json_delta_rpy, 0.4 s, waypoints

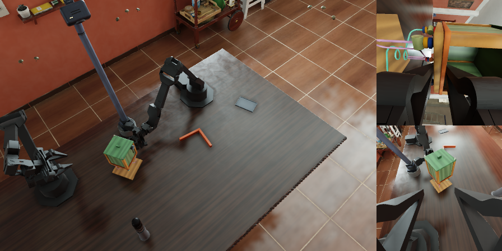R 192 -344 313, 3 76 -65, 100 -5 -1, 50. L 183 -98 107, 26 -96 -1, 0 -1 100, 14. Camera 941 -272 1317, -46 34 -82, 63 77 -3

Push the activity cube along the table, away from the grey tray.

{"right": {"position": {"x": 0.7, "y": -0.2, "z": 0.3}, "rotation": {"roll": -0.1, "pitch": -0.1, "yaw": -0.2}, "grip": 0.77}, "left": {"position": {"x": 0.2, "y": -0.1, "z": -4.5}, "rotation": {"roll": 0.0, "pitch": 0.1, "yaw": 0.5}, "grip": 0.15}}
